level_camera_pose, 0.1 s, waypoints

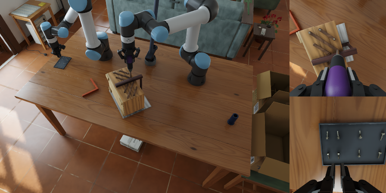R -745 1118 1297, 0 100 0, -26 0 -97, 10. L -90 807 893, 0 100 0, 98 0 18, 35. Camera 1169, 0 80 60, 100 0 0
R314779574500600500474500403010 L477702473500600500598500518035

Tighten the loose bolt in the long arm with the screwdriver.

L477703473500600500598500518026
